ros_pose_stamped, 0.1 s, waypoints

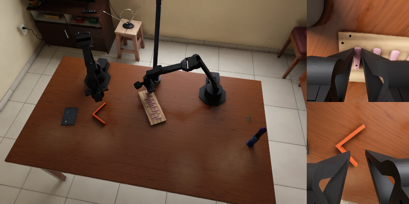R 338 -331 152, 2 1 -100, -49 87 0, 27. L 133 -17 30, 0 1 -100, 85 52 0, 12. Camera 1114 200 1395, -54 -10 -83, -18 98 -1
right_pose: {position: {x: 0.3381, y: -0.3308, z: 0.1519}, orientation: {x: -0.255, y: 0.967, z: 0.002, w: 0.011}}
right_gripper: {position: 0.0267}
left_pose: {position: {x: 0.1330, y: -0.0171, z: 0.0300}, orientation: {x: -0.488, y: -0.873, z: -0.002, w: 0.001}}
left_gripper: {position: 0.0118}

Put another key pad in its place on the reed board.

right_pose: {position: {x: 0.3380, y: -0.3306, z: 0.1514}, orientation: {x: -0.256, y: 0.967, z: 0.002, w: 0.009}}
left_pose: {position: {x: 0.1338, y: -0.0166, z: 0.0278}, orientation: {x: -0.489, y: -0.872, z: -0.003, w: 0.002}}
left_gripper: {position: 0.0028}
